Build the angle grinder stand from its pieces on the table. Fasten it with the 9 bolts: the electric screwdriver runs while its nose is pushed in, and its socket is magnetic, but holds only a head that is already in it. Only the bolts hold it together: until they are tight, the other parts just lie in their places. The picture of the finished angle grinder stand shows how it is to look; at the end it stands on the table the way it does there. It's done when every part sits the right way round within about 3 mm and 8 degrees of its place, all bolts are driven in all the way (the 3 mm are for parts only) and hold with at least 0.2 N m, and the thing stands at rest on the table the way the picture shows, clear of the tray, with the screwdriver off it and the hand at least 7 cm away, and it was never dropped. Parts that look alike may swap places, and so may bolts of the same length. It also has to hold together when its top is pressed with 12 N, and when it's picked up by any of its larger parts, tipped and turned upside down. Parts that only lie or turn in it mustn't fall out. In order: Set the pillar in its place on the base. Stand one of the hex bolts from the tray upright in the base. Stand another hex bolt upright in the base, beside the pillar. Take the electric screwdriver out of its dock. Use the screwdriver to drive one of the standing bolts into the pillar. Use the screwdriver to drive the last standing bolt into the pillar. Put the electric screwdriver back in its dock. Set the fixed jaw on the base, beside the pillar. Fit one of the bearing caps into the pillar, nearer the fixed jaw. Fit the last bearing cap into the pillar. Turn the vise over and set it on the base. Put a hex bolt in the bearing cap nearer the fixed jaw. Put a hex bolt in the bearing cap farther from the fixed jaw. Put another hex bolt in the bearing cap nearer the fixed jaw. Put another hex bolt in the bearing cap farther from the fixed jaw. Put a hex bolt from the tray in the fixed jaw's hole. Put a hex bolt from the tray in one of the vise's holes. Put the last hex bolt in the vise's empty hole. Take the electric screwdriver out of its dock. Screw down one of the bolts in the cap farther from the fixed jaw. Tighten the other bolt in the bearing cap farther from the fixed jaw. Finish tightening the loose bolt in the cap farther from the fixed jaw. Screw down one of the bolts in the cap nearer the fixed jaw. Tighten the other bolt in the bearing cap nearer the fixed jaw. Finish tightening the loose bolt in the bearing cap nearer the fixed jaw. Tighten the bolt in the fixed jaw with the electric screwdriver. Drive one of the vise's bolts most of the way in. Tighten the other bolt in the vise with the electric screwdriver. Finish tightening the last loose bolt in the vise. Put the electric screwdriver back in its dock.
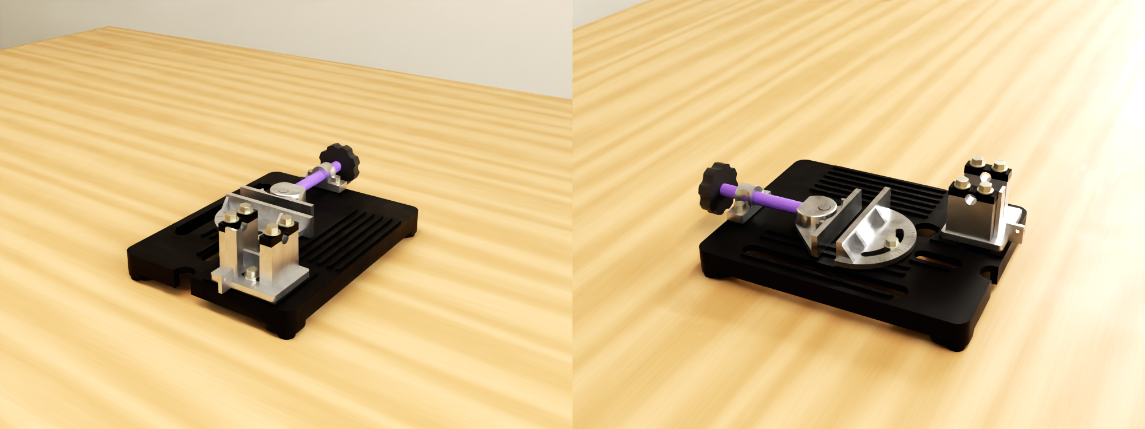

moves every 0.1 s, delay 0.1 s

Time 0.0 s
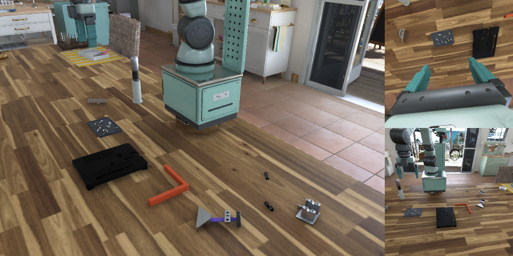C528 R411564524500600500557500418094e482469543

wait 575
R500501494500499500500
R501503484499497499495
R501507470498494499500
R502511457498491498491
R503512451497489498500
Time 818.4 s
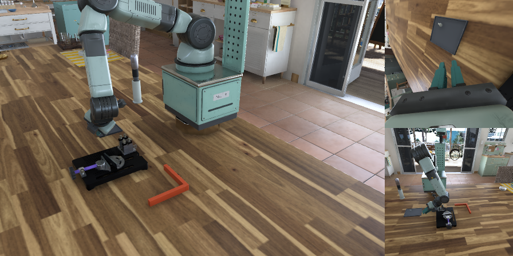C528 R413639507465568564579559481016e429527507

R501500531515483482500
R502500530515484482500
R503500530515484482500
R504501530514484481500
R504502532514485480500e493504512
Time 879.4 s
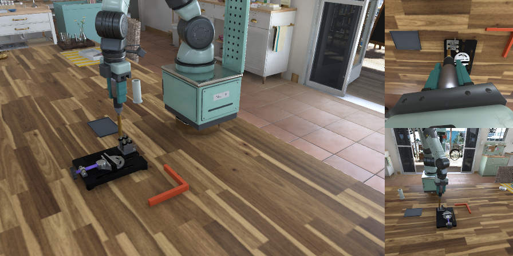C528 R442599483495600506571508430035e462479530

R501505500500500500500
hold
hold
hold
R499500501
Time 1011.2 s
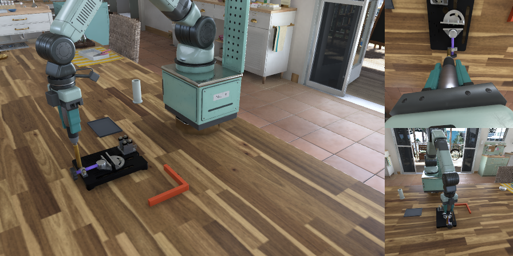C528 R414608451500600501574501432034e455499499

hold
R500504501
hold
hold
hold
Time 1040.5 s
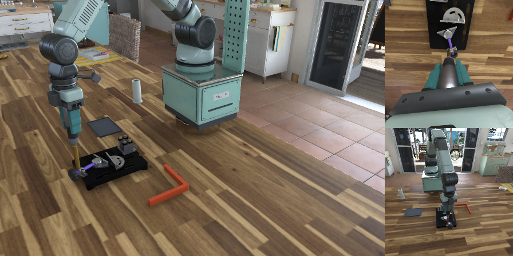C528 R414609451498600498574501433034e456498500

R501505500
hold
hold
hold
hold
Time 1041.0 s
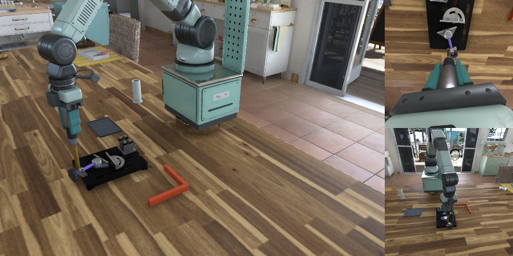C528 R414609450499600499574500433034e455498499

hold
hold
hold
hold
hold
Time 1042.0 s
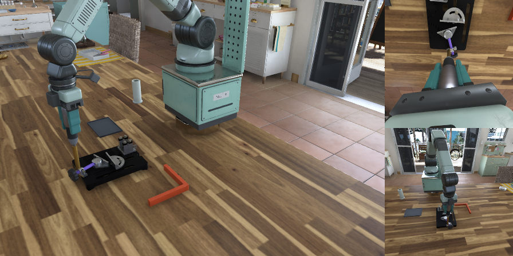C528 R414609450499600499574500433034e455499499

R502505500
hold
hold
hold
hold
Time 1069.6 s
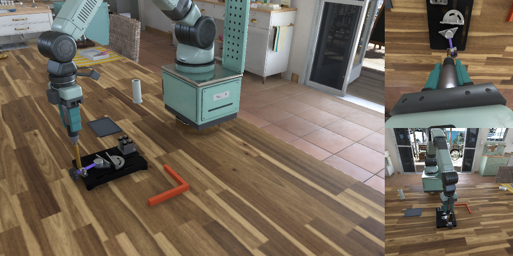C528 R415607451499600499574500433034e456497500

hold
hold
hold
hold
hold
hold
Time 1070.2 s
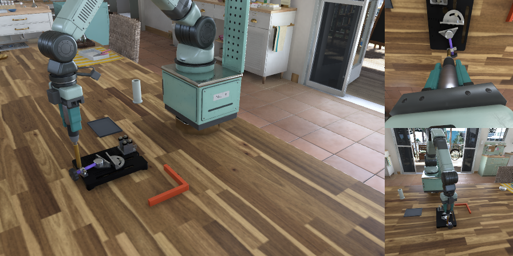C528 R415607451499600499574500433034e456497500

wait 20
R500499500501500499500
hold
hold
hold
hold
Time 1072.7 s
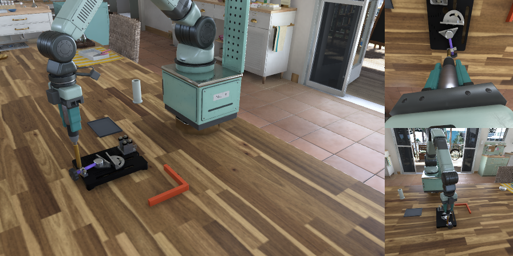C528 R415607451500600500574500433034e456497500

hold
hold
hold
hold
hold
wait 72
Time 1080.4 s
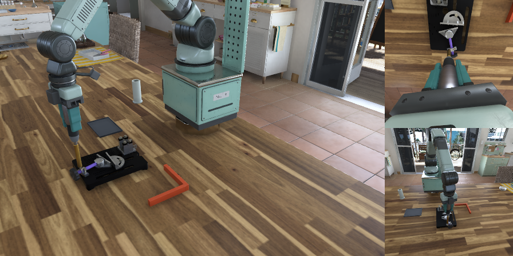C528 R415607451500600500574500433034e456497500

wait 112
R501499501
hold
R501499502
hold
hold
hold
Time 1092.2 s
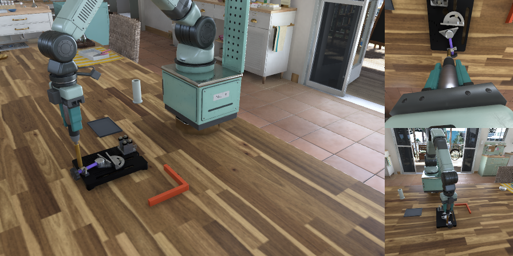C528 R415607452500600500574500433034e456497500

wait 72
R500500500
hold
R500500500
R500500500
R500501500
hold
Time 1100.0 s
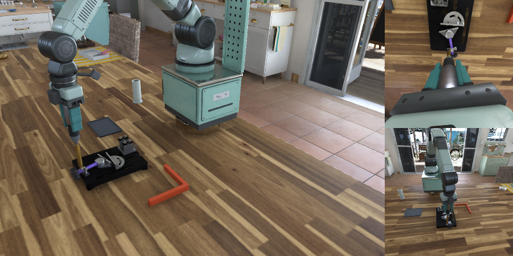C528 R415608452500600500574500433034e456497500

R501501500
hold
R500501501
hold
R499501500
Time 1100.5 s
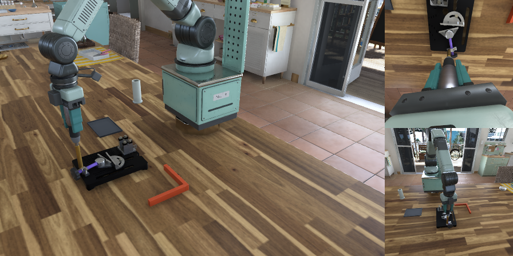C528 R415608452500600500574500433034e456498500

R500499500
hold
hold
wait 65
R500501500
R500504499
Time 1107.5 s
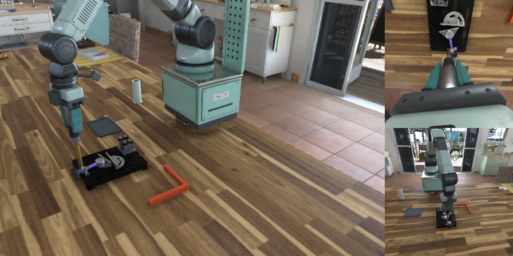C528 R415608452500600500574500433034e455498500

R500506499
R500506500
hold
hold
R501505500499500500500
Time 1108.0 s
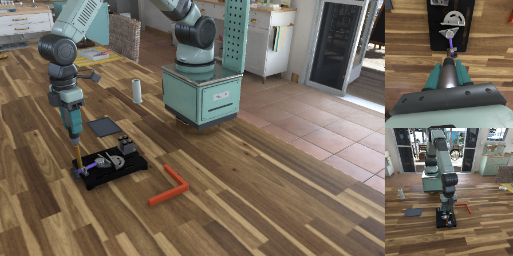C528 R415609452500600500574500433034e455498500

hold
R501505500
hold
hold
R502506500
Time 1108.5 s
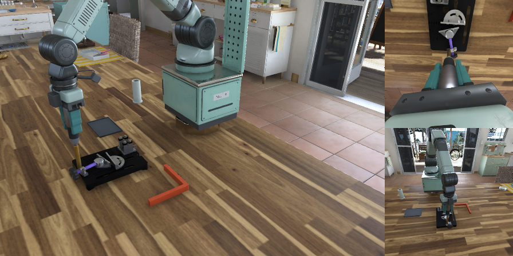C528 R414609451499600500574500433034e455498500

hold
hold
hold
hold
hold
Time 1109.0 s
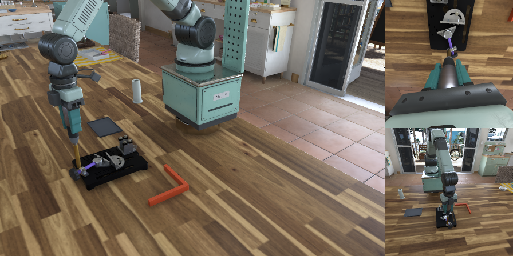C528 R414608451499600499574500433034e456498500

hold
hold
hold
hold
R499498500500500500500
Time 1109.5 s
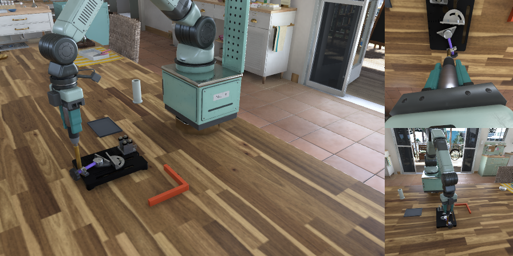C528 R414609451499600499574500433034e456498500

hold
hold
hold
hold
hold
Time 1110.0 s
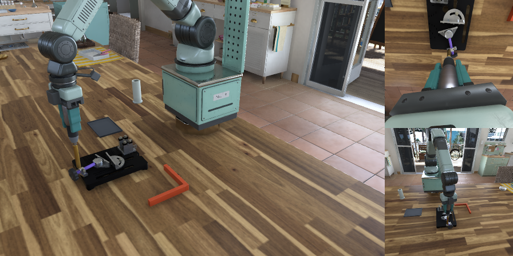C528 R414608451499600499574500433034e456497500

hold
hold
hold
hold
hold
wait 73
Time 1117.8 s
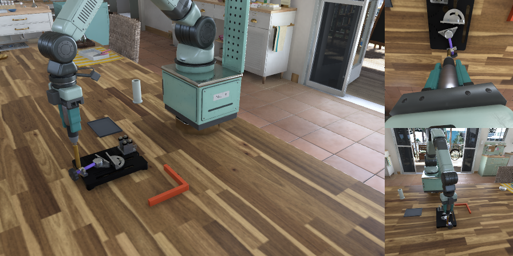C528 R414608451499600499574500433034e456497500

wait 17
R501501500
R501500500
R500499501
R500499501
hold
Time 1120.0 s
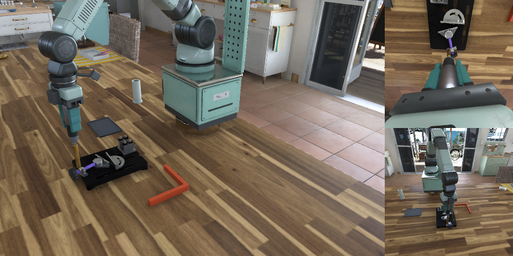C528 R414607451499600499574500433034e456497500

hold
hold
hold
hold
hold
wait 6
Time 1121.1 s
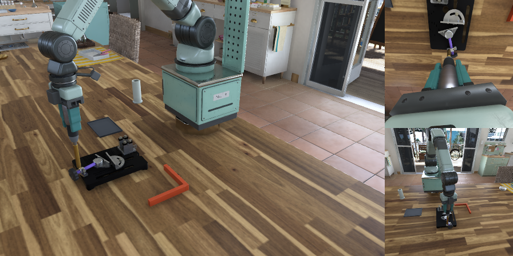C528 R414607451499600499574500433034e456497500

hold
hold
hold
hold
hold
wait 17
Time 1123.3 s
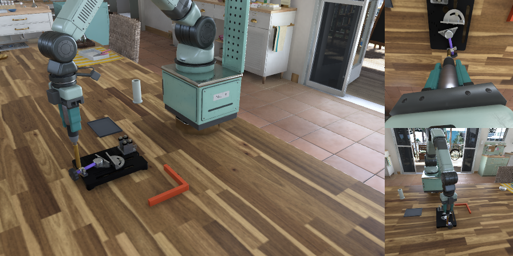C528 R414607451499600499574500433034e456497500

hold
hold
hold
hold
hold
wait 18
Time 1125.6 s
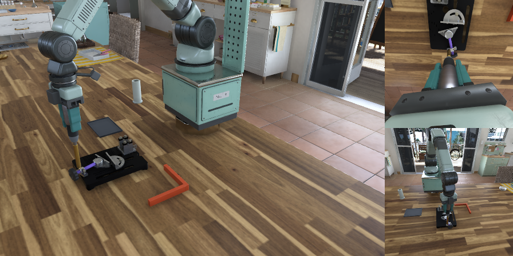C528 R414607451499600499574500433034e456497500

hold
hold
hold
hold
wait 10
R500498501
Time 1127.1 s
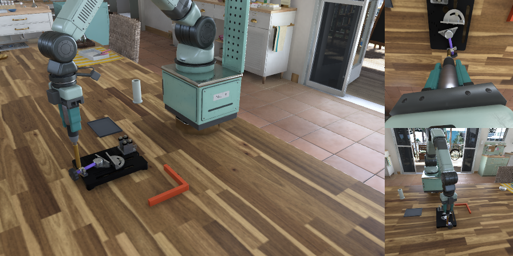C528 R414607451499600499574500433034e456497500

R501498501
hold
hold
hold
hold
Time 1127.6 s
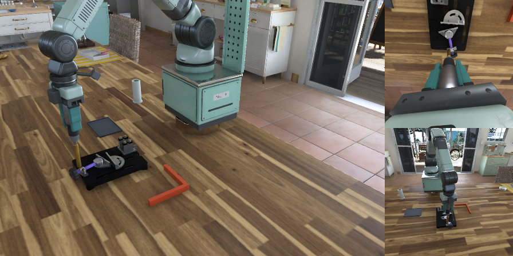C528 R414607451499600499574500433034e456497501

hold
hold
hold
hold
hold
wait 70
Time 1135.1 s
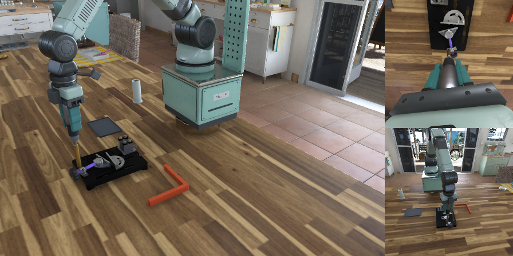C528 R414607451499600499574500433034e456497501

hold
hold
hold
hold
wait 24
R501499501
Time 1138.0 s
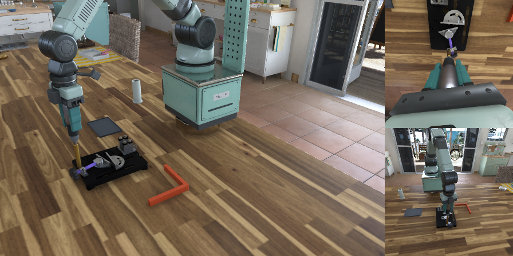C528 R414607451499600499574500433034e456497501

R502499501
hold
R502500501
hold
R502499500
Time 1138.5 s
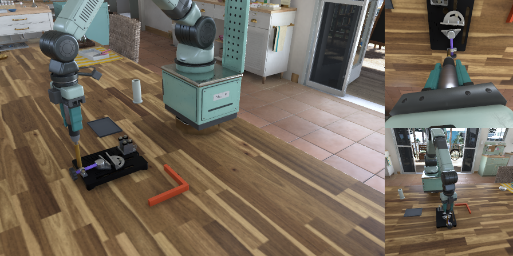C528 R415607452499600499574500433034e456496501

hold
hold
hold
hold
hold
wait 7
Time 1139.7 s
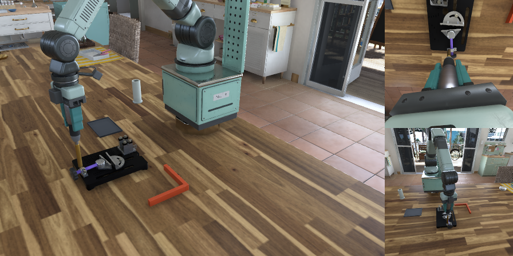C528 R415607452499600499574500433034e457496501

hold
hold
hold
hold
hold
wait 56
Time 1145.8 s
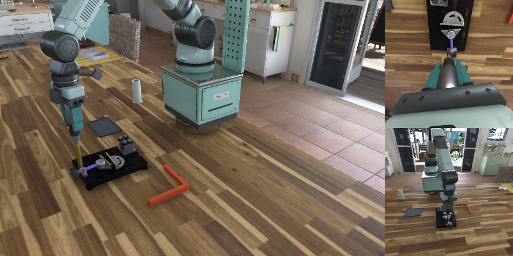C528 R415607452499600499574500433034e457496501

hold
hold
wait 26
R500499500501500499500
R499499500
R499499500501500499500
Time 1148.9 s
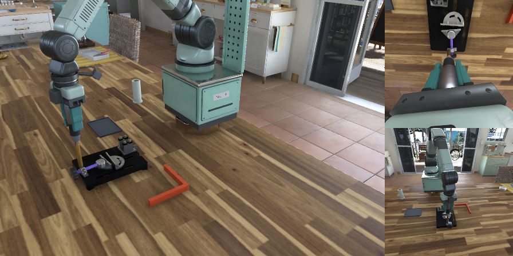C528 R415607452500600500574500433034e456496501

R499499500501500499500
hold
R500499499501500500500
hold
hold
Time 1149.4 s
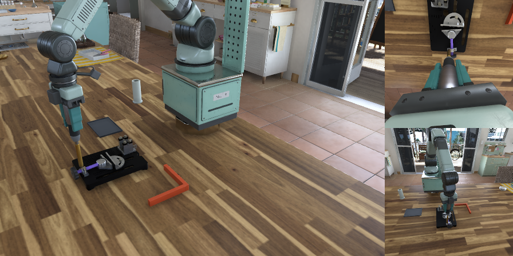C528 R415607451501600501574500433034e456498500

hold
R499499499
hold
R498499499
R498499499
hold
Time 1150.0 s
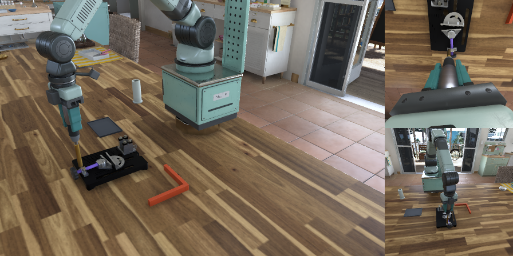C528 R415607451501600501574500433034e456498500

hold
hold
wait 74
R500500500
R500501500
R500502500
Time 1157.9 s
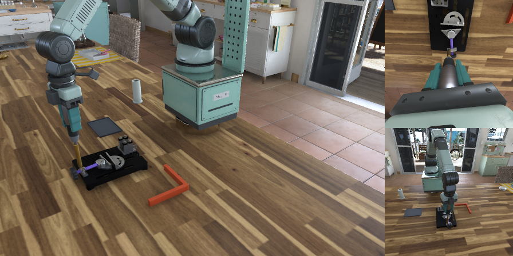C528 R415607451501600501574500433034e456498500

hold
R500501500
R500501500
R500502500
hold
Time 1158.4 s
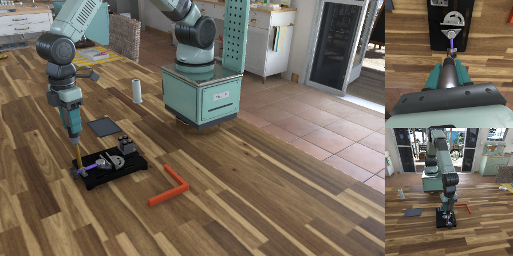C528 R415608451501600501574500433034e455499499

hold
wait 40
R500501500
R499502501
R499503500
R500504500
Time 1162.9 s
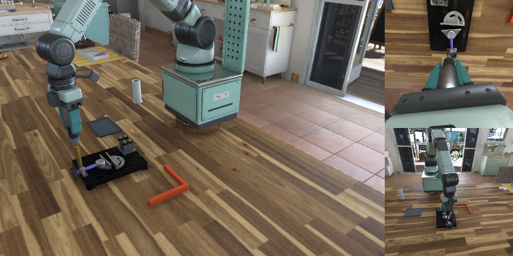C528 R414609451501600501574500433034e455499499

R500505500
hold
R499504500
hold
hold
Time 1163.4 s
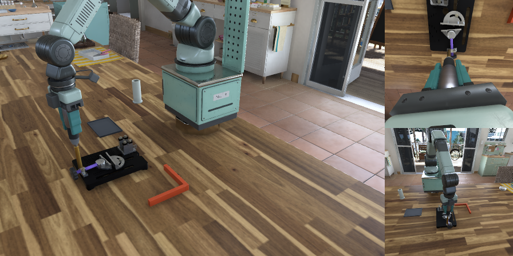C528 R414609451501600502574500433034e455500499

hold
hold
hold
hold
hold
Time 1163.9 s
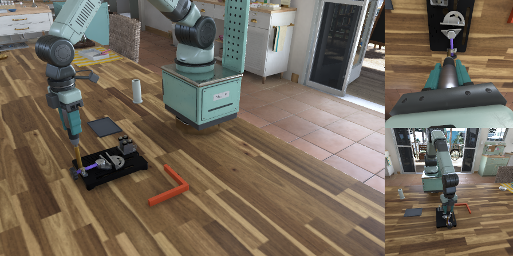C528 R414609451501600502574500433034e455500499

hold
hold
hold
hold
hold
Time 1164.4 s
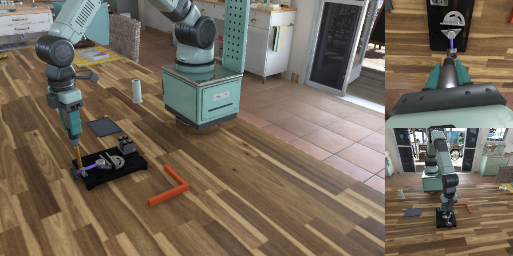C528 R414610451501600502574500433034e454500499

hold
hold
hold
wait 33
R500502501
R500498501
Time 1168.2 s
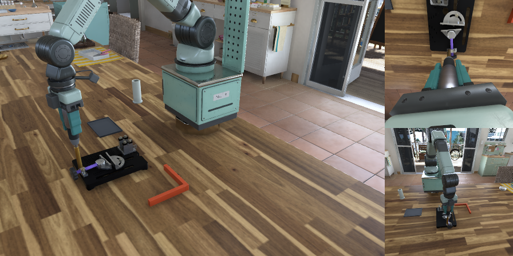C528 R414610451501600502574500433034e454500499

R500493501
R500488501
R500484501
R503487504
R507491509
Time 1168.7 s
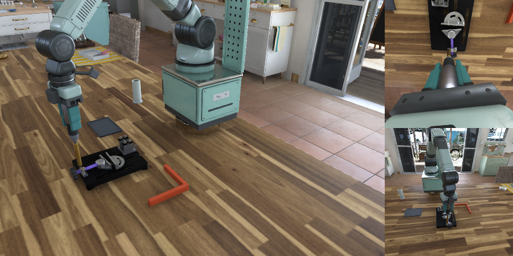C528 R414606451501600501574500433034e456497500

R513495516
R517499522
R517500524
R513501521
R508505513
